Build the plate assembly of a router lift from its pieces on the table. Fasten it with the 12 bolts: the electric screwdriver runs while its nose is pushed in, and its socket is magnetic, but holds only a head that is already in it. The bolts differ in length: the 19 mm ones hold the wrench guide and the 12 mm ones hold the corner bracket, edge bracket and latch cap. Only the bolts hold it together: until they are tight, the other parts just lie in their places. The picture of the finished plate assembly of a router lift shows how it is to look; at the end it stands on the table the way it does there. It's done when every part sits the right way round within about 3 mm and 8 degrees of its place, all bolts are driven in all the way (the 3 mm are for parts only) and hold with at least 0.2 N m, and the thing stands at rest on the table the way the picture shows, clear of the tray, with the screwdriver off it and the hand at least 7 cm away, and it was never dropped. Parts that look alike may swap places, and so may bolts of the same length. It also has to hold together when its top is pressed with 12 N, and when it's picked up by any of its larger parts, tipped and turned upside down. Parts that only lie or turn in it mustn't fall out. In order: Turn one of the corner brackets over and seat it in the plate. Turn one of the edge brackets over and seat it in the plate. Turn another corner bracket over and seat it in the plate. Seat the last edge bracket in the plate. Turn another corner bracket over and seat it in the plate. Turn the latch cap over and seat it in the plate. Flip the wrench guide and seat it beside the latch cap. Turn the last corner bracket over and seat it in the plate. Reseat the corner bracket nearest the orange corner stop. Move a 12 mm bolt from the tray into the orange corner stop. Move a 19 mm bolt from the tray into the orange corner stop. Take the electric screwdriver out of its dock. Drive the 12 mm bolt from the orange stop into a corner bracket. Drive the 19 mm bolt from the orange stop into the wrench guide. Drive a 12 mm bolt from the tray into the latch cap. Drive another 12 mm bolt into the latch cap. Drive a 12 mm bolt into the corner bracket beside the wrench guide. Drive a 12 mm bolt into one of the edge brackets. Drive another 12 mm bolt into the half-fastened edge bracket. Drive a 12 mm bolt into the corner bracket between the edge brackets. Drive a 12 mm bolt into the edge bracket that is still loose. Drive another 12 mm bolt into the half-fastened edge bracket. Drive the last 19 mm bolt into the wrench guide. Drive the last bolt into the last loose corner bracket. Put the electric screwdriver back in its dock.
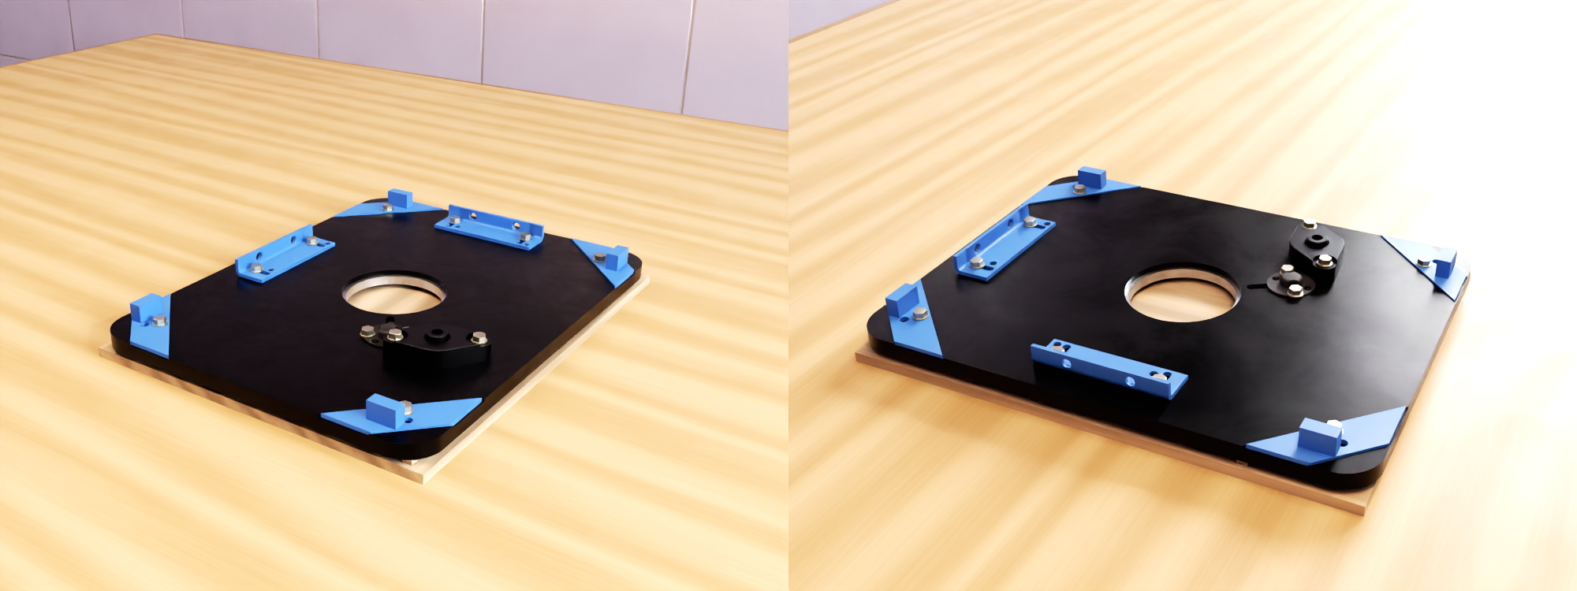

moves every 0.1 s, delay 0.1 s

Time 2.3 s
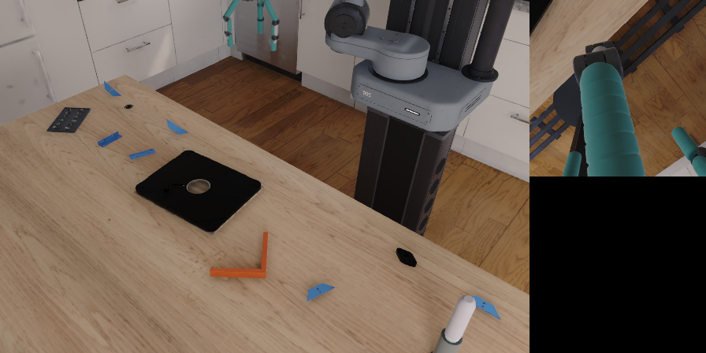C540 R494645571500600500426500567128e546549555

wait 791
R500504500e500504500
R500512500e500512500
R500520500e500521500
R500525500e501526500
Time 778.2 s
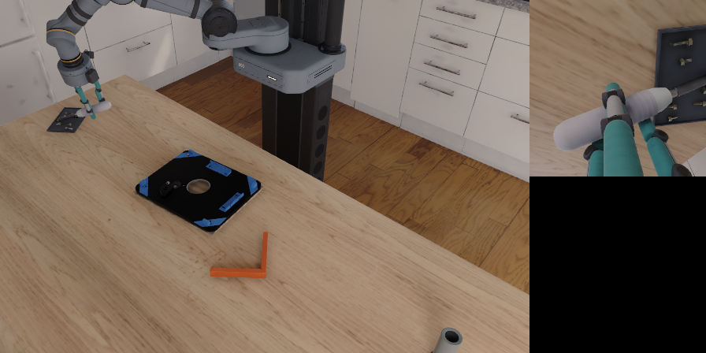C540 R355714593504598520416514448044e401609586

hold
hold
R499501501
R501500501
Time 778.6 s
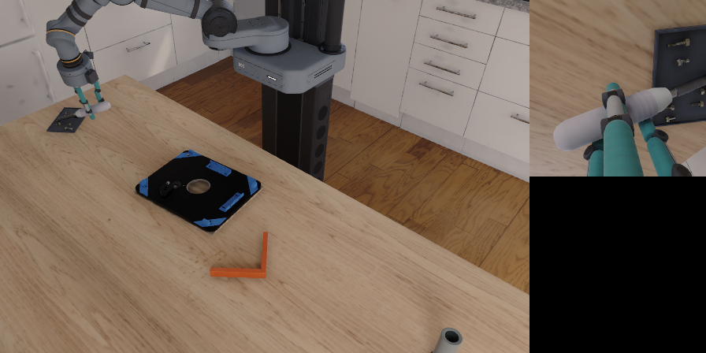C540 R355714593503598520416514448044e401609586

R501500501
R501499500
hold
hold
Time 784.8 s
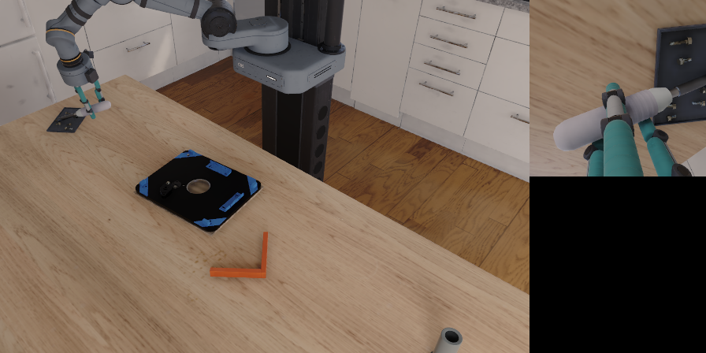C540 R356713593504598520416515448044e402608586

R508485495499501499500
R514481489497502497500
R521480482494503494500
R528482473492505492500
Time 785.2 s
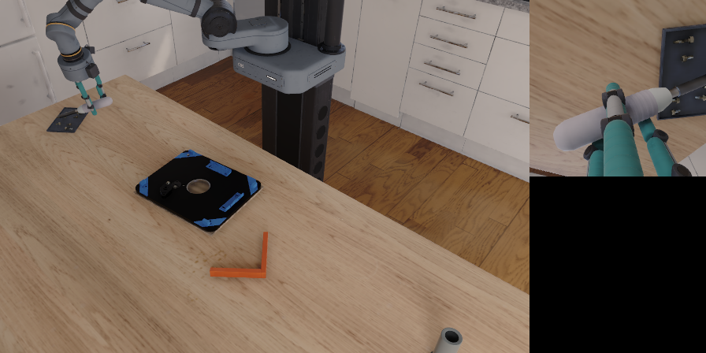C540 R361707589507598517415515449044e405602586

R533485467490506490500
R536487463490507488500
R538487462490507487500
R539486460490507486500
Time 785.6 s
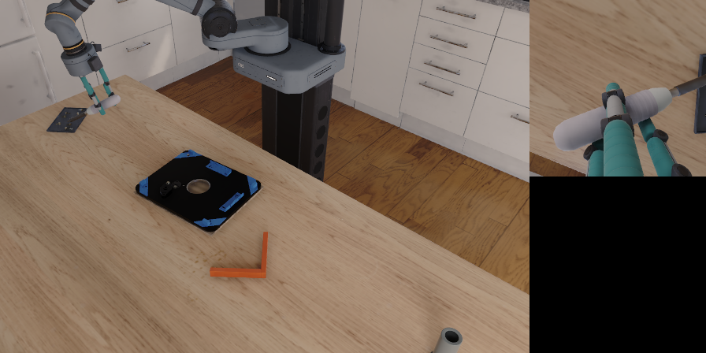C540 R375701575523597502414521454044e408598584

R539485460490507485500
R539485460491507485500
R538486461492506485500
R538486460493506484500
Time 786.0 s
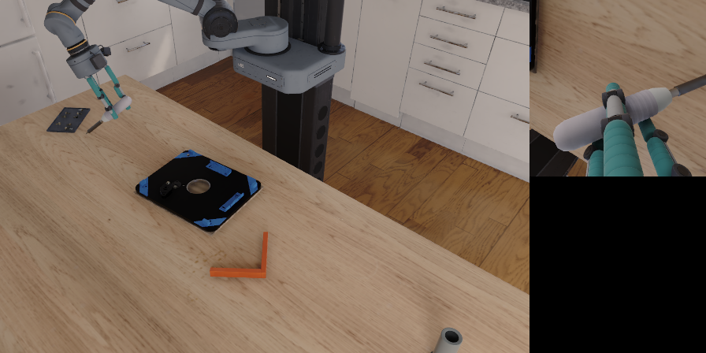C540 R391695558542590486415533459044e409598581

R538486460493506483500
R539486460494505482500
R541486461495505482500
R540487460496504482500
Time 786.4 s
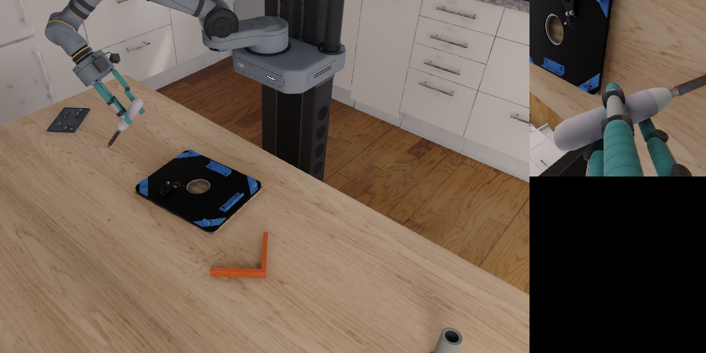C540 R405690543559577475421548462044e409600577

R538487461496504482500
R536487462497504482500
R536487462498503482500
R535486463498502481500
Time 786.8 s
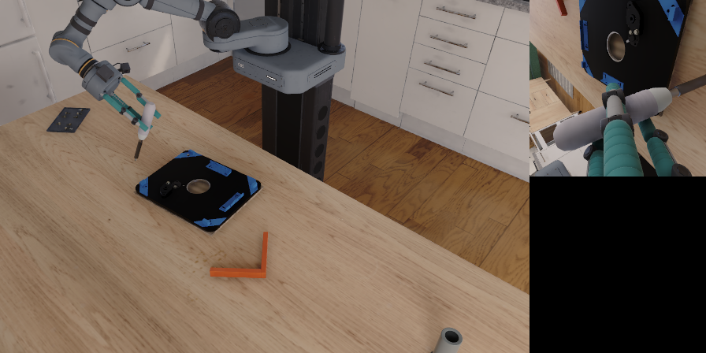C540 R424684524577555467436568463044e409607566

R534486464498502482500
R529491470499502485500
R524496478500501488500
R516502485499501492500
